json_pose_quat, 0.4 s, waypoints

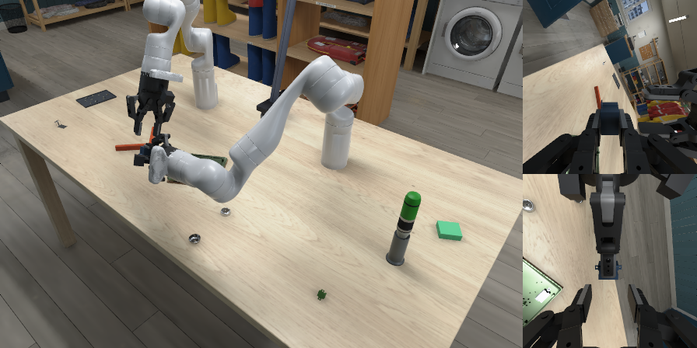R 584 32 261, 44 11 -89, 89 -19 41, 47. L 613 69 210, -10 -97 -23, -43 -16 89, 20. Camera 1103 897 831, -60 -52 -61, -66 75 0
{"right": {"position": [0.584, 0.032, 0.261], "rotation": [0.101, 0.742, 0.629, 0.209], "gripper": 0.047}, "left": {"position": [0.613, 0.069, 0.210], "rotation": [0.614, 0.756, -0.205, 0.101], "gripper": 0.020}}

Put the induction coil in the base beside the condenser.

{"right": {"position": [0.588, 0.033, 0.255], "rotation": [0.103, 0.742, 0.628, 0.211]}, "left": {"position": [0.612, 0.059, 0.214], "rotation": [0.632, 0.738, -0.212, 0.104], "gripper": 0.000}}
